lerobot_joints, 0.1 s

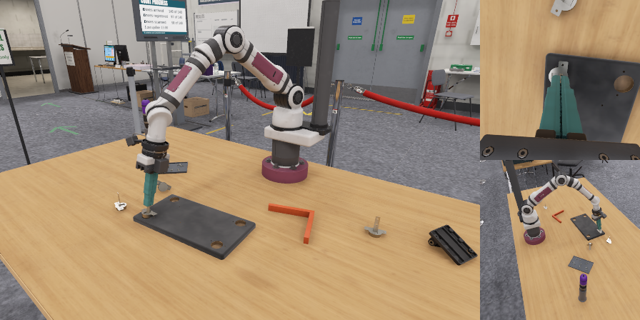R joints 15 48 86 -15 39 -117, 495 -144 815, 19 -10 -98, -98 -11 -18, 0. Camera 907 503 1232, -73 -57 -38, -62 79 0
{"j1.pos": 15.0, "j2.pos": 48.1, "j3.pos": 86.5, "j4.pos": -14.8, "j5.pos": 38.6, "j6.pos": -116.8, "grip.pos": 0}

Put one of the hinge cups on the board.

{"j1.pos": 14.2, "j2.pos": 50.6, "j3.pos": 81.0, "j4.pos": -18.3, "j5.pos": 46.2, "j6.pos": -117.6, "grip.pos": 0}
